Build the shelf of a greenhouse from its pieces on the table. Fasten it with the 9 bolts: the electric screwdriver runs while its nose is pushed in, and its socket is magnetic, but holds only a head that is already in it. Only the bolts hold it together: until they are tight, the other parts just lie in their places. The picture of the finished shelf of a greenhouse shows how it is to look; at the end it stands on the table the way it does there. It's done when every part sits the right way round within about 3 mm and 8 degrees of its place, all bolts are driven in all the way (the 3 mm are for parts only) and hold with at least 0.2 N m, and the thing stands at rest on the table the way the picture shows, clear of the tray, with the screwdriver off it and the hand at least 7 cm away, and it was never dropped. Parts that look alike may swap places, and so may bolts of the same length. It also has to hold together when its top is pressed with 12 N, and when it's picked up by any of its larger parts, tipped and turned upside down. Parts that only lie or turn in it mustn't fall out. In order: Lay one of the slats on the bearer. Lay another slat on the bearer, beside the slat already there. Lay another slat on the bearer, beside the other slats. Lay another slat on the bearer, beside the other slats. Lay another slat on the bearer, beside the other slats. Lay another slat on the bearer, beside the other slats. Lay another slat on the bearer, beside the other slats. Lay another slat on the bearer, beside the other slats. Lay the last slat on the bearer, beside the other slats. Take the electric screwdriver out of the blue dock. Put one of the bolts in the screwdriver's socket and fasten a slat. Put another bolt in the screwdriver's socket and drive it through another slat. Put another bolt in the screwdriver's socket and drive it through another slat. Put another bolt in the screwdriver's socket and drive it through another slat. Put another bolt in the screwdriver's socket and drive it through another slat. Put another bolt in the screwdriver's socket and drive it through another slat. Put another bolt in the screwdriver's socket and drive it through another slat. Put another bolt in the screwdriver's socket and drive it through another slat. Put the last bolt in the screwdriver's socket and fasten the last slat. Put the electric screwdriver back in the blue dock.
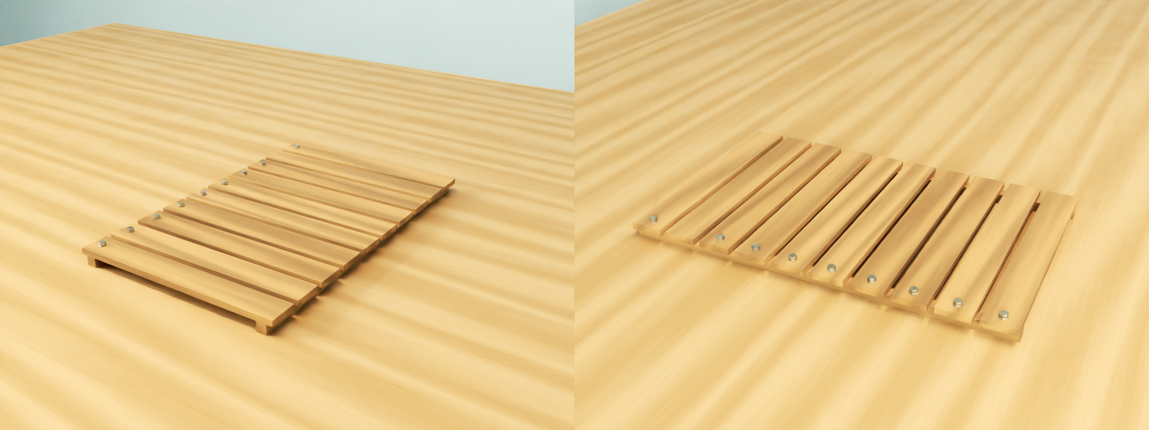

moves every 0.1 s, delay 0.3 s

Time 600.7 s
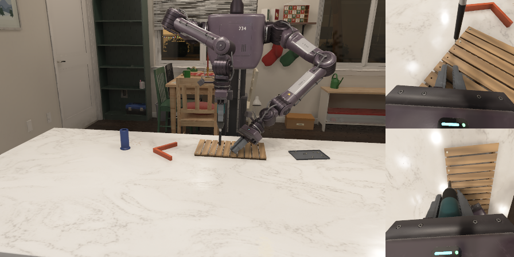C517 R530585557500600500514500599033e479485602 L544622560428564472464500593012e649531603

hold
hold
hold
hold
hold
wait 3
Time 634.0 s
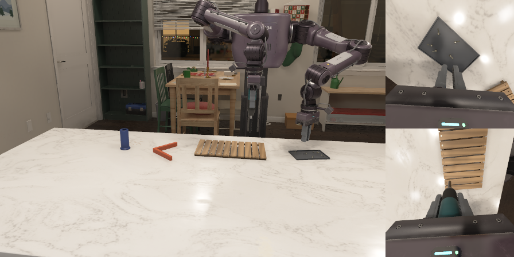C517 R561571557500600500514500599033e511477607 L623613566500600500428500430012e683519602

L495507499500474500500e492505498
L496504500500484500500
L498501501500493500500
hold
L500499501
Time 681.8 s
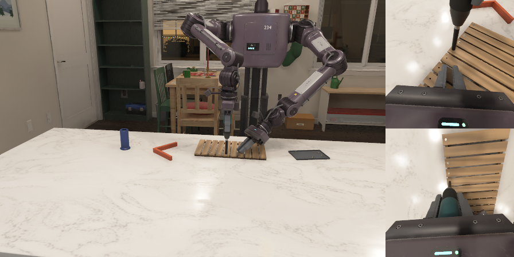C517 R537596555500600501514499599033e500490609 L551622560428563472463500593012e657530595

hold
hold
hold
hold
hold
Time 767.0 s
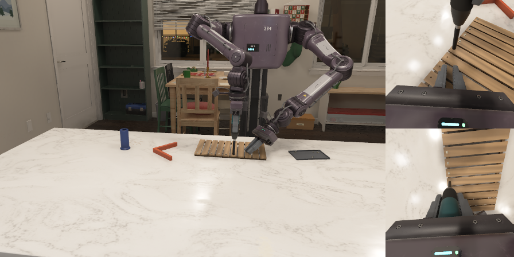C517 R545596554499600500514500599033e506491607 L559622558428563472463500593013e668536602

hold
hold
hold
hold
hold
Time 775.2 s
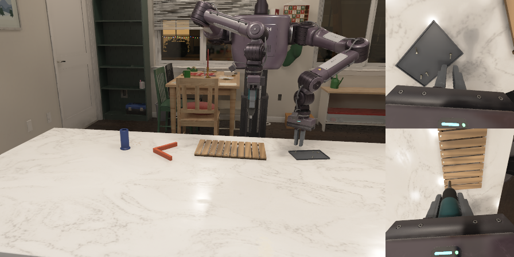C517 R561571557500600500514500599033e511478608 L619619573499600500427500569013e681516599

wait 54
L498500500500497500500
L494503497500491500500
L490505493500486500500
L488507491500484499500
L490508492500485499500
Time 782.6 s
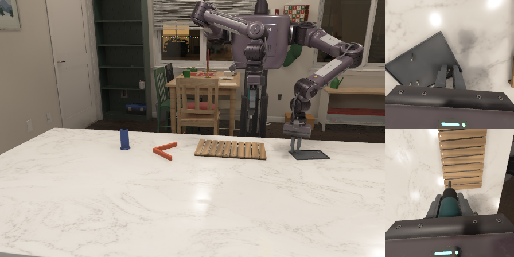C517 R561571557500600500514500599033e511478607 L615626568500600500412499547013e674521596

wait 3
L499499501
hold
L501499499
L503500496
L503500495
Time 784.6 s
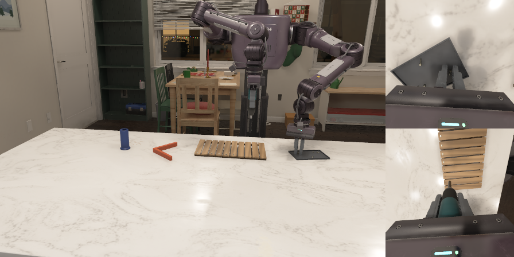C517 R561571557500600500514500599033e511478607 L617626564499600500412500547010e674521596

L504499508
L502500506
L500501503
hold
L499500501500500500497
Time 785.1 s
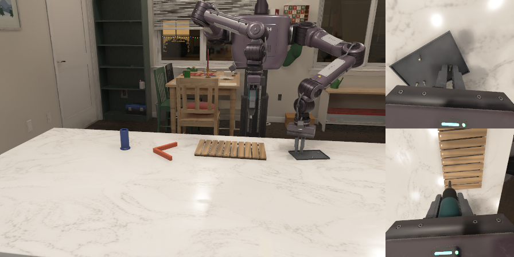C517 R561571557500600500514500599033e511478607 L618626567499600500412500548010e676521598

L499500501500500500508
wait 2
L499500501500500500500
hold
L499500501500500500508
L500500501500500500508
hold
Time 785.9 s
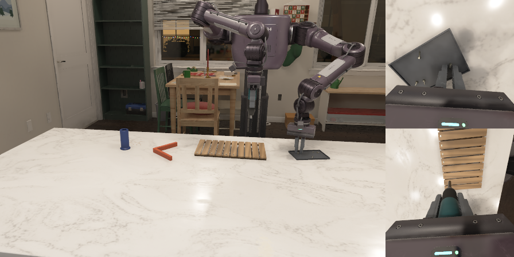C517 R561571557500600500514500599033e511478607 L619627568500600500412500547010e676521598

hold
hold
L499500501500500500497
hold
hold
hold
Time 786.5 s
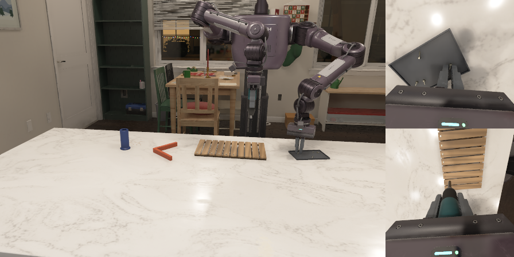C517 R561571557500600500514500599033e511478607 L619627568500600500412500547003e676521598

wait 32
L499498501
R499499501 L499493501
L496484501500502500500
L490475501500507500500
L481470500498512501500
R499499502 L471471497495517504500
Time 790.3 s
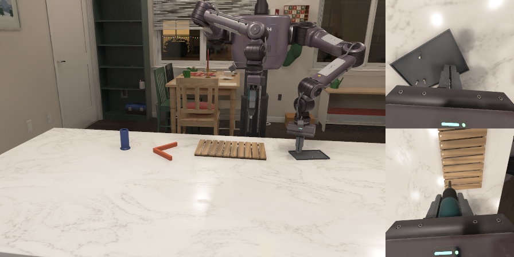C517 R561571557500600500514500599033e511478607 L619626568500600500412500548002e677521598

L464478495490522510500
L457487494484524519500e517497508
L454493494479524528500
L454495495478523534500e535521529
L456494495479521538500
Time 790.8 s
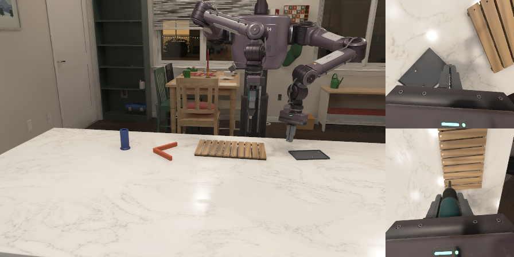C517 R561571557500600500514500599033e511478607 L604611565487599490431498572002e676515596

L456492493481517541500
L457492493482514543500
L459495494484508542500
L462498496487504538500
L469501497491501527500
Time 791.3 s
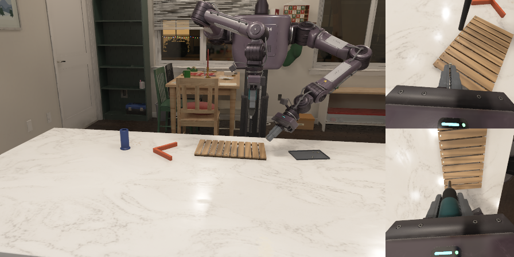C517 R562571557500600500514500599033e511478607 L581609561430567474463497593002e689525608

L476503498495500515500
L484502498498499507500
L491501499
hold
L499499501
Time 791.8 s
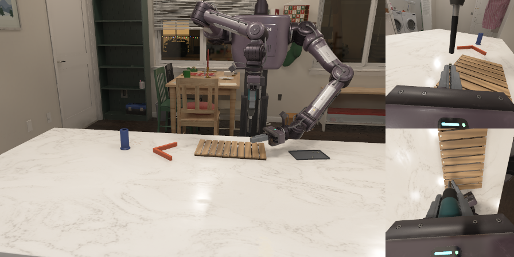C517 R561571557500600500514500599033e511478607 L562608558405511472472500596002e674546613

hold
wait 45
R500502502
R500505502
R500506502
R499506501
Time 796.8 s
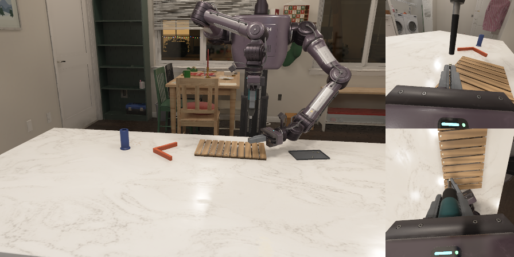C517 R561571557500600500514500599033e511478607 L560609557405511471471500596002e672548613

R499505502
R500503502
R500501501
R500500501
R500500501
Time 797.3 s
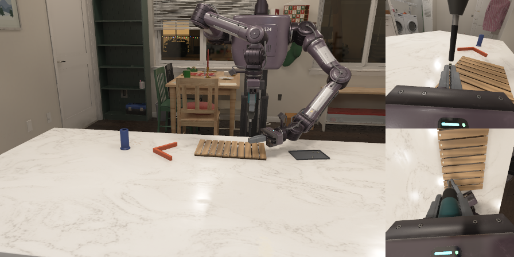C517 R561575557500600500514500599033e511480607 L560609557405511471471500596002e672548613

R500500501
R499500501
R499500502
R499500502
hold
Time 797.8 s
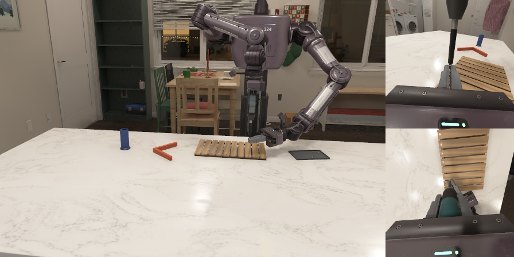C517 R561576557500600500514500599033e511481607 L560609557405511471471500596002e672548613

hold
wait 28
R500499501
R500501501
hold
R500501501
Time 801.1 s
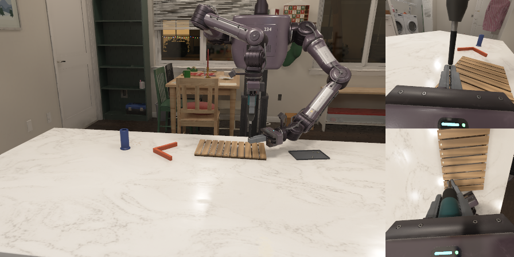C517 R561577557500600500514500599033e511481607 L560609557405511471471500596002e672548613

R500502501 L499498501
R500503502
R499503502
R499503502
R499503502
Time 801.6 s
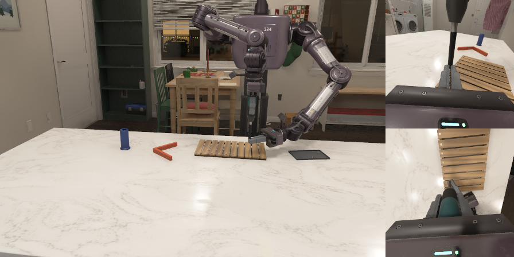C517 R561578557500600500514500599033e512482606 L561609557405511471471499596002e672548613

hold
hold
R500499502 L499496501499500501500
R500498502
R500498502
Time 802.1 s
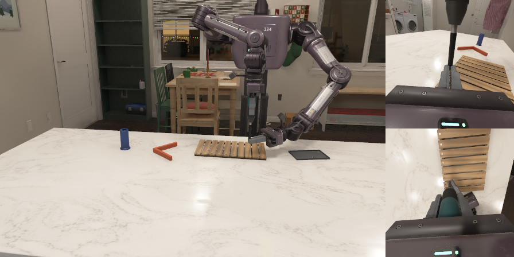C517 R561578557500600500514500599033e512482606 L560609557405511471471500596002e672548613

R500498502 L500498501
hold
hold
hold
hold
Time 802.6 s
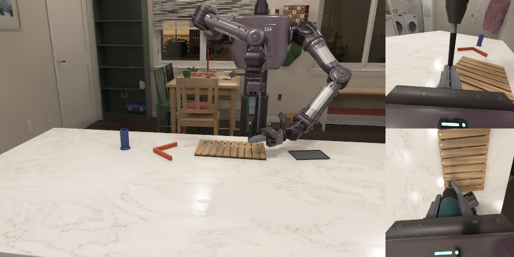C517 R561577557500600500514500599033e511482606 L560608557405511471471500596002e672548613

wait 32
L499499501500500500511
hold
hold
hold
hold
hold
L501500502
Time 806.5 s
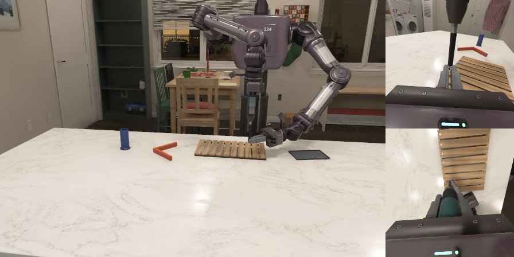C517 R561578557500600500514500599033e511482606 L560609557405511471471500596004e672548613

R499497501 L507499503
R499495501 L513499505500500499500
R500493502 L516501505501500495500
R500492502 L515505503503499489500
R499494501e504495500 L508510500506497481500
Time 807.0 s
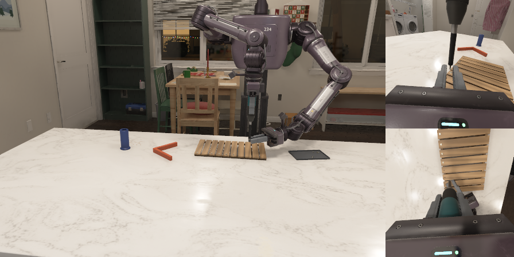C517 R561578557500600500514500599033e511482606 L561608557405511471471500596013e673548613

R497497500 L502515499508496475500
R493502498 L499517498508496473500
R490508497 L499517499508497474500
R488512496 L500514499506498481500
R488513496 L501512500503498489500
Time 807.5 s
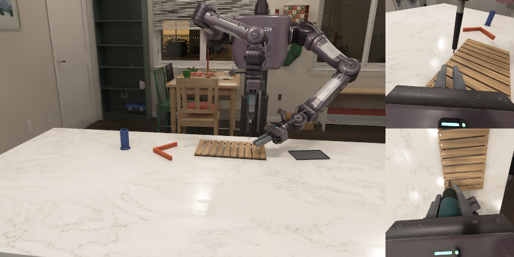C517 R561575557500600500514500599033e511480607 L567613558412537470467499594013e680539610

R489513497 L501510502
R490513498 L500507501501500499500
R493511499 L500505501
R495510500 L499504501
R497507500 L500503502
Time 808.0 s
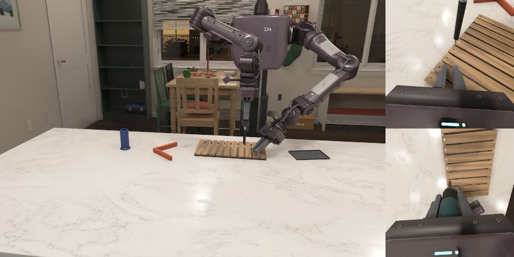C517 R555583554500600500514500599033e510484606 L567621557428564471463500593013e675535604

R499504501 L501504501
R500501501
hold
hold
hold
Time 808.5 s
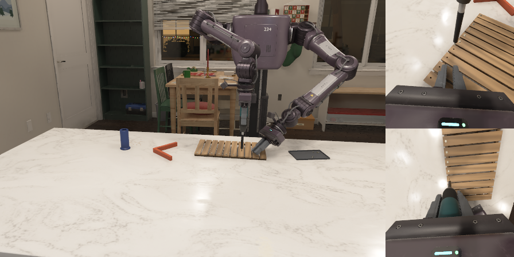C517 R553588553500600500514500599033e509487606 L567622557428563472463500593012e674536604

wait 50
R499500501
R499503500
R499505500
R499505500
R499504501
R499503501
R499502501
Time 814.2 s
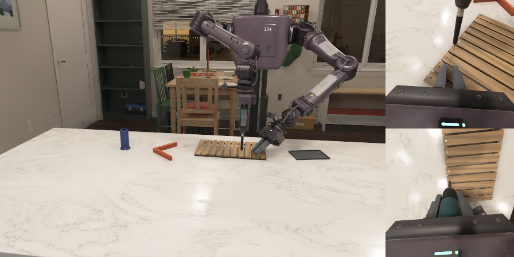C517 R553589553500600500514500599033e510488606 L567622557428563472463500593012e674536604

R500502501
R500501502
R500500502
R500500501
R500500501
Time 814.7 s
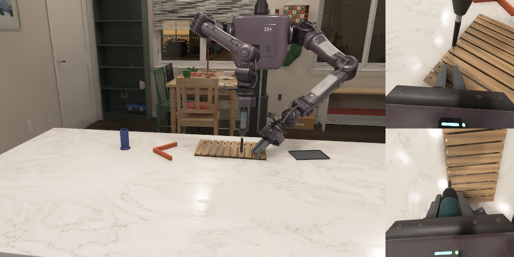C517 R553592553500600500514500599033e510490605 L567622557428563472463500593012e674536604

R499501501
R499502501
R499503501
hold
hold
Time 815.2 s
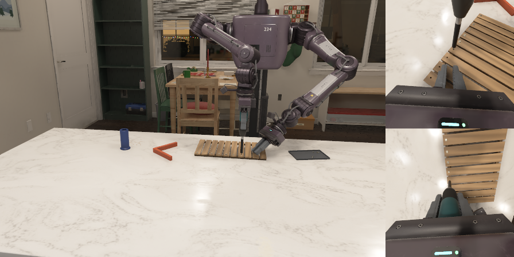C517 R553593553500600500514500599033e510490605 L567622557428563472463500593013e674536604

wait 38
R499501502
R498500502
hold
R497501502
hold
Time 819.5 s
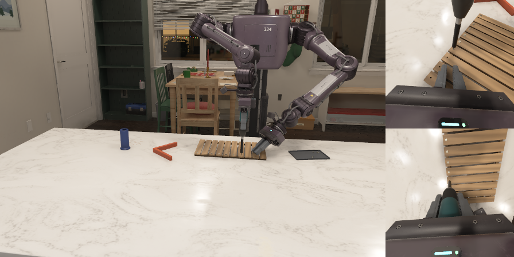C517 R553593553500600500514500599033e510490605 L567622557428563472463500593013e674536604

hold
R497501502
hold
R499502501
hold
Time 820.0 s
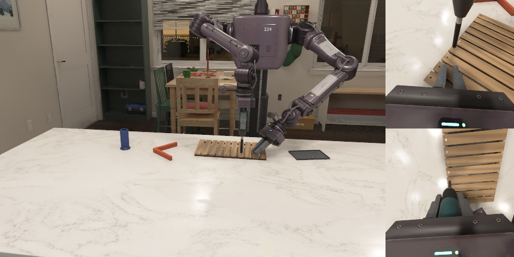C517 R552593553501600500514500599033e509490606 L567622557428563472463500593013e674536604

hold
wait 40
R498500501
R498499501
R498500502
R499499502
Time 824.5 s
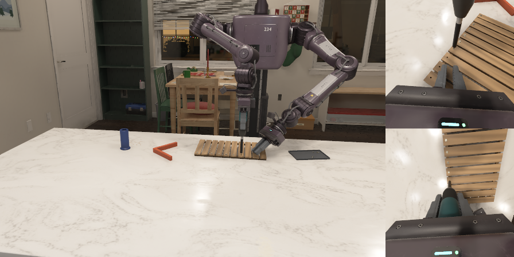C517 R552593553501600500514500599033e509490605 L567622557428563472463500593013e674536604

R499498502
hold
hold
R499499501
R500500501
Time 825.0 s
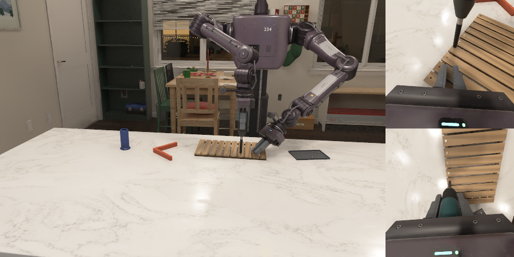C517 R552593553500600500514500599033e509490606 L567622557428563472463500593012e674536604

R500501501
hold
hold
hold
hold
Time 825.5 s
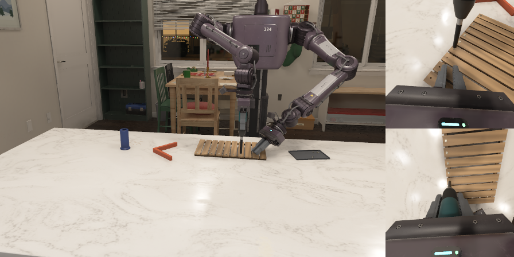C517 R552593553500600500514500599033e509490605 L567622557428563472463500593013e674536604

R500499501500500501500
hold
hold
hold
hold
hold
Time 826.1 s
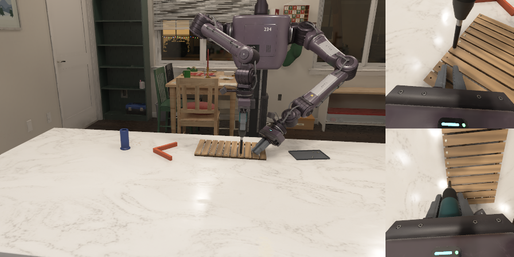C517 R552594553500600500514500599033e510491605 L567622557428563472463500593013e674536604

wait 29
R499500501
R500502501
R500504501
R500504501
R499506501
R499506501
R499506502
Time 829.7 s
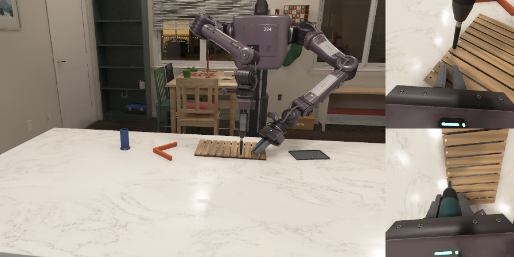C517 R552594553499600500514500599033e510491605 L567622557428563472463500593013e674536604

hold
hold
R498504501
hold
R499504501
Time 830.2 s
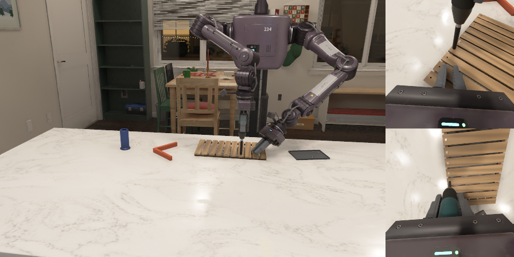C517 R552595553500600500514500599033e510492605 L567622557428563472463500593013e674536604

hold
hold
hold
R499505501
hold
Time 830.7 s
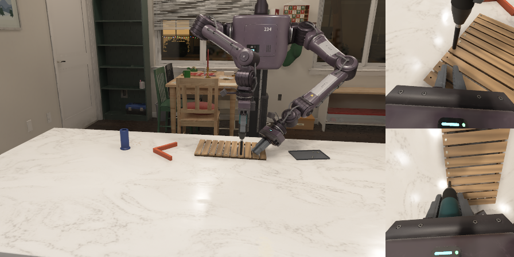C517 R552596553500600500514500599033e511492605 L567622557428563472463500593013e674536604

R499504502
hold
R499504502
hold
R499505501
